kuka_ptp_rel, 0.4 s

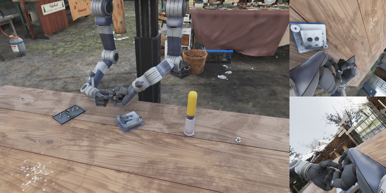R joints 17 0 -12 67 114 -69 -47, 447 -29 132, 0 100 0, 94 0 34, 16, tips 18 25 106, 17 69 108, 7 44 74, -10 40 66, -21 39 59. L joints -5 7 -6 90 52 -73 86, 445 -50 131, 1 -100 0, -34 -1 94, 1, tips 18 -35 106, 19 -56 108, 6 -44 64, -10 -42 57, -21 -41 52. Torso joints 620. Base. Camera 1216 359 662, -81 -24 -54, -26 96 -4

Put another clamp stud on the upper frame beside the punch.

R: PTP_REL {A1 -0.03, A2 -0.02, A3 -0.03, A4 0.02, A5 0.03, A6 0.05, A7 -0.03}
R: GRIP(9.4)
R: SET_thumb({thumb_x 0.0, thumb_y 5.2, thumb_z 0.0})
R: SET_index({index_x 1.2, index_y -5.0, index_z 0.1})
L: GRIP(0.0)
